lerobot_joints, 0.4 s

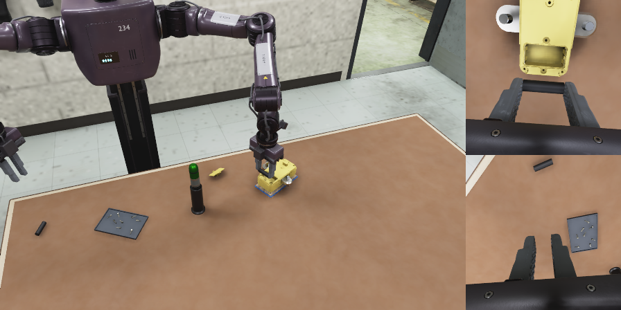R joints 126 65 -123 103 -77 17 77, 488 -329 1033, 11 13 -98, -76 65 0, 18. L joints 93 56 -114 78 -70 6 49, 518 393 863, -1 0 -100, 90 43 -1, 48. Torso joints 743. Base. Camera 1380 6 1736, -72 23 -65, 31 95 -1
{"right_j1.pos": 126.4, "right_j2.pos": 65.1, "right_j3.pos": -123.0, "right_j4.pos": 103.2, "right_j5.pos": -77.2, "right_j6.pos": 16.8, "right_j7.pos": 77.0, "right_grip.pos": 16, "left_j1.pos": 93.2, "left_j2.pos": 55.5, "left_j3.pos": -113.7, "left_j4.pos": 78.2, "left_j5.pos": -69.8, "left_j6.pos": 5.7, "left_j7.pos": 49.2, "left_grip.pos": 44, "t1.pos": 743.1, "forward.pos": 0.0, "left.pos": 0.0, "turn_left.pos": 0.0}

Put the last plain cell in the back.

{"right_j1.pos": 126.4, "right_j2.pos": 65.1, "right_j3.pos": -123.0, "right_j4.pos": 103.2, "right_j5.pos": -77.2, "right_j6.pos": 16.8, "right_j7.pos": 77.0, "right_grip.pos": 16, "left_j1.pos": 92.9, "left_j2.pos": 55.8, "left_j3.pos": -113.8, "left_j4.pos": 78.0, "left_j5.pos": -69.4, "left_j6.pos": 5.6, "left_j7.pos": 48.7, "left_grip.pos": 37, "t1.pos": 743.1, "forward.pos": 0.0, "left.pos": -0.1, "turn_left.pos": 0.0}
